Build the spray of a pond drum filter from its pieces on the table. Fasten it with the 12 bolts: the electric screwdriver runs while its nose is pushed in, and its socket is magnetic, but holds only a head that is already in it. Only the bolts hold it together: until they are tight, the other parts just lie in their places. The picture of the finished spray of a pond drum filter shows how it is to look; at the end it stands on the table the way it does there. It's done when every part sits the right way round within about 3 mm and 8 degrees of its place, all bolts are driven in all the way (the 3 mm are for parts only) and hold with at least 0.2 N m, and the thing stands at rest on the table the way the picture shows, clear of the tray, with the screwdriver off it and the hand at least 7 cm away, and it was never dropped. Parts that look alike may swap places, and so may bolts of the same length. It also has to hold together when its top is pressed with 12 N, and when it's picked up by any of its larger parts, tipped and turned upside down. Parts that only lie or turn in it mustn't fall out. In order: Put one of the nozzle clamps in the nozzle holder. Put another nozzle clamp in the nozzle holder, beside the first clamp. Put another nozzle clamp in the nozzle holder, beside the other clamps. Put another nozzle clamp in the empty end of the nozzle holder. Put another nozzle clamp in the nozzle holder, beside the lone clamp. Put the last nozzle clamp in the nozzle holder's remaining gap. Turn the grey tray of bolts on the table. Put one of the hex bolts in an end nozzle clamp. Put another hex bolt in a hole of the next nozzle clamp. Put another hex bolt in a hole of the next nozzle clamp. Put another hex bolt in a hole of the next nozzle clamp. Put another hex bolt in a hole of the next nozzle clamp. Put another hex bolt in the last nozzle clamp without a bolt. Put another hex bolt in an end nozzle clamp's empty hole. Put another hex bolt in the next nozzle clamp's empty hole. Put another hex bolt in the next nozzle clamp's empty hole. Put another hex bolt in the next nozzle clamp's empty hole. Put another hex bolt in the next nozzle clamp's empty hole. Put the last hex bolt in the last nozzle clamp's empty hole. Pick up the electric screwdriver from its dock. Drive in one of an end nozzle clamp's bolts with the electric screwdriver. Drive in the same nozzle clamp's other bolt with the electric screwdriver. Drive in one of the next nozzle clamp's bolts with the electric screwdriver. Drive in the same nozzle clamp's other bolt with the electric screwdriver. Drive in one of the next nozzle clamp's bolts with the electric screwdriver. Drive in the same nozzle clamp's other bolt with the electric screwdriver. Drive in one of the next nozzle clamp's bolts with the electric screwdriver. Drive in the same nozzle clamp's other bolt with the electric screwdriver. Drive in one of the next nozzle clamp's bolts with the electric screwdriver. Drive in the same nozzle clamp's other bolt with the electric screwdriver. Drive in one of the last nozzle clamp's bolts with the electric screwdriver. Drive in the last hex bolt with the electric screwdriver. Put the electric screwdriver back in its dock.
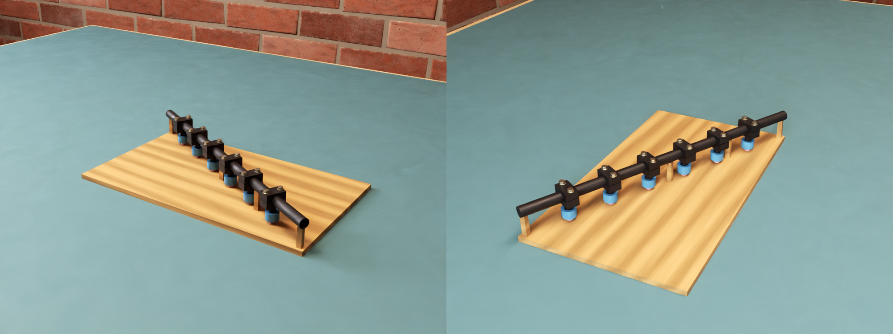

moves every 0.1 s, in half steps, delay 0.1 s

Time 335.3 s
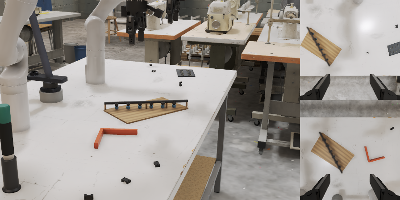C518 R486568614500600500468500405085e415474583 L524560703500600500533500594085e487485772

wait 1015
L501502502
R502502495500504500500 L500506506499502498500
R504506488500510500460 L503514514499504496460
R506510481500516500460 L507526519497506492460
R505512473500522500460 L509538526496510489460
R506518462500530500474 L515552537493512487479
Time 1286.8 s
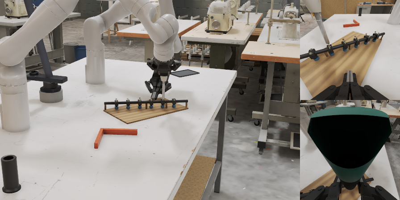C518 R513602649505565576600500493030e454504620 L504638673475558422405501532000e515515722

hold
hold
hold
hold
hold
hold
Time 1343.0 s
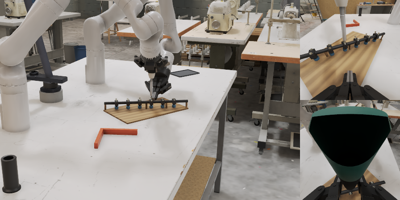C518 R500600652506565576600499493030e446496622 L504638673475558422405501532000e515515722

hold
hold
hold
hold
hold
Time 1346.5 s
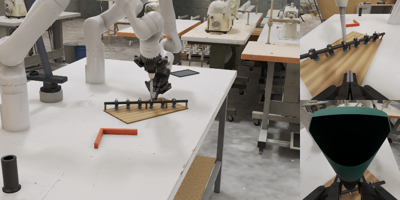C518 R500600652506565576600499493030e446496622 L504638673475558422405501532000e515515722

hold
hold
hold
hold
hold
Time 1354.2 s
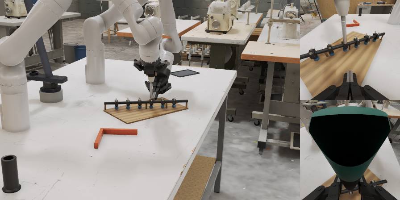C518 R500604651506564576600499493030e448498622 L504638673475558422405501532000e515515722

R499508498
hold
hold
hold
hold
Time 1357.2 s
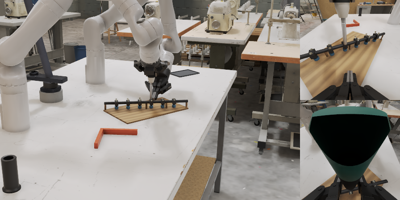C518 R500605652506564576600499493030e449499622 L504638673475558422405501532000e515515722

hold
hold
hold
hold
hold
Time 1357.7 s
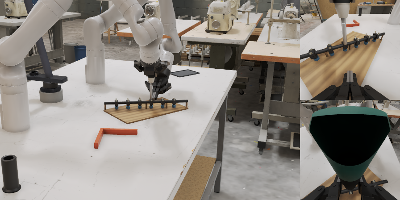C518 R500605652506564576600499493030e449499622 L504638673475558422405501532000e515515722

hold
hold
hold
hold
hold
hold
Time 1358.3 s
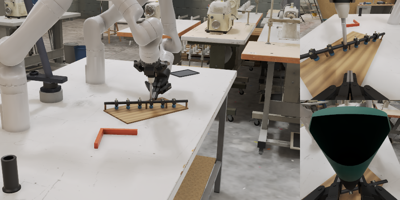C518 R500605652506564576600499493030e448499622 L504638673475558422405501532000e515515722

hold
hold
hold
hold
hold
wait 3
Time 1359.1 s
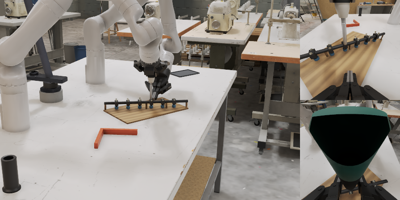C518 R500605652506564576600499493030e448499622 L504638673475558422405501532000e515515722

hold
hold
hold
hold
hold
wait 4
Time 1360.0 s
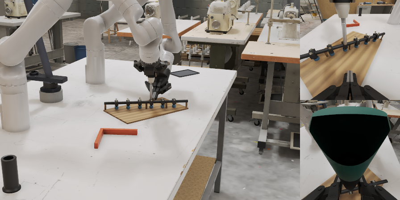C518 R500605652506564576600499493030e448499622 L504638673475558422405501532000e515515722

hold
hold
hold
hold
R497504499
R499498498
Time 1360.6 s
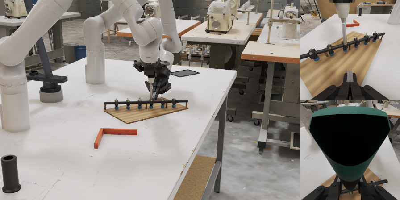C518 R500605652506564576600499493030e448499622 L504638673475558422405501532000e515515722

R499492498
R500486500
R496478499
R489472498
R476480498e479482506
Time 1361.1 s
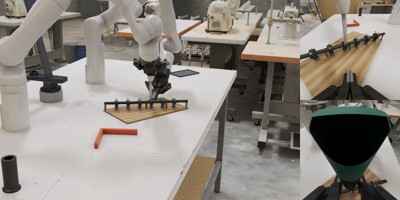C518 R499602651506565576600499493030e447497621 L504638673475558422405501532000e515515722

R463494496
R456496495
R457498492
R466498495
R480498497
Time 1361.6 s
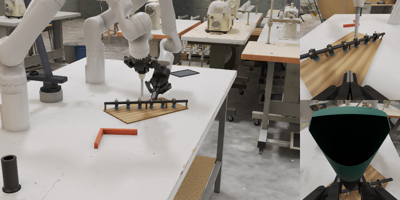C518 R490601650506565576600499493030e442492621 L504638673475558422405501532000e515515722

R491498499
hold
hold
hold
hold
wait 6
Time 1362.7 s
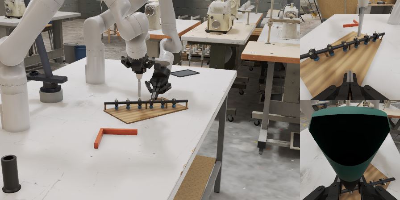C518 R488601650506565576600499493030e440491621 L504638673475558422405501532000e515515722

hold
hold
hold
hold
hold
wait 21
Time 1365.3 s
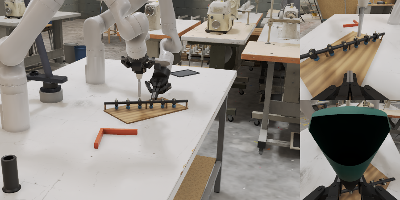C518 R488601650506565576600499493030e440491621 L504638673475558422405501532000e515515722

hold
hold
hold
hold
hold
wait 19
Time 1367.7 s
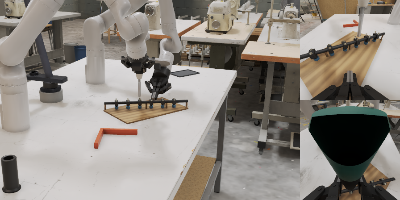C518 R488601650506565576600499493030e440491621 L504638673475558422405501532000e515515722

hold
hold
hold
hold
hold
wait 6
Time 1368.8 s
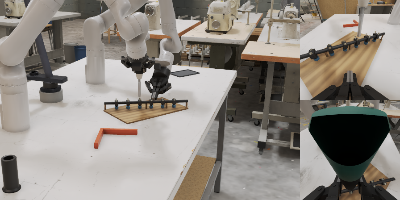C518 R488601650506565576600499493030e440491621 L504638673475558422405501532000e515515722

hold
hold
R500502500
R503504501
R503506503
R505506502
